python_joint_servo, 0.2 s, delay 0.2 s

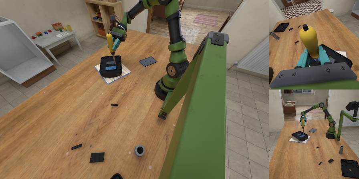R joints 32 29 12 93 18 100 26, 430 8 218, 7 84 -54, 100 -8 -1, 33. Camera 16 436 537, 29 -51 -81, -87 -49 0
arm.servo_j([0.553, 0.507, 0.206, 1.628, 0.316, 1.750, 0.457])
arm.gripper.move(0.033)

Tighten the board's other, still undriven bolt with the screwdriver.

arm.servo_j([0.555, 0.506, 0.207, 1.628, 0.318, 1.755, 0.455])
arm.gripper.move(0.024)
